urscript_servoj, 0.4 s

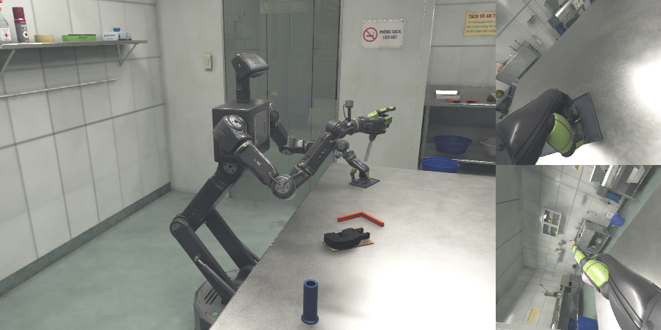R joints 50 12 -24 101 42 -44 109, 601 11 454, 21 94 26, 96 -15 -23, 0, tips 65 95 80, 22 55 84, 5 52 82, -12 50 80, -30 55 81. L joints 10 45 -3 87 55 -58 -16, 500 418 -1, 4 -1 -100, -97 23 -4, 4, tips 18 -33 107, 18 -61 108, 6 -43 74, -10 -40 66, -21 -39 60. Torso joints 396. Base. Camera 695 -1679 749, -35 89 -30, 93 36 -2
servoj([0.8655, 0.2110, -0.4225, 1.7612, 0.7382, -0.7704, 1.9105]) # right
rq_move(255) # right
set_thumb([0.065, 0.095, 0.080]) # right
set_index([0.022, 0.055, 0.084]) # right
set_middle([0.005, 0.052, 0.082]) # right
set_ring([-0.012, 0.050, 0.080]) # right
set_little([-0.030, 0.055, 0.081]) # right
servoj([0.1761, 0.7823, -0.0521, 1.5204, 0.9532, -1.0080, -0.2737]) # left
rq_move(244) # left
set_thumb([0.018, -0.033, 0.107]) # left
set_index([0.018, -0.061, 0.108]) # left
set_middle([0.006, -0.043, 0.074]) # left
set_ring([-0.010, -0.040, 0.066]) # left
set_little([-0.021, -0.039, 0.060]) # left
set_torso([0.396])
set_base([0.000, 0.000, 0.0000])

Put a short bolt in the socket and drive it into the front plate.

servoj([0.8695, 0.2099, -0.4242, 1.7579, 0.7374, -0.7740, 1.9108]) # right
set_thumb([0.064, 0.095, 0.080]) # right
set_index([0.022, 0.054, 0.083]) # right
set_middle([0.005, 0.052, 0.081]) # right
servoj([0.1801, 0.7789, -0.0554, 1.5036, 0.9628, -1.0030, -0.2894]) # left
rq_move(245) # left
set_thumb([0.017, -0.034, 0.106]) # left
set_index([0.018, -0.060, 0.107]) # left
set_middle([0.006, -0.044, 0.074]) # left
set_little([-0.021, -0.039, 0.059]) # left
set_base([0.000, 0.000, 0.0001])
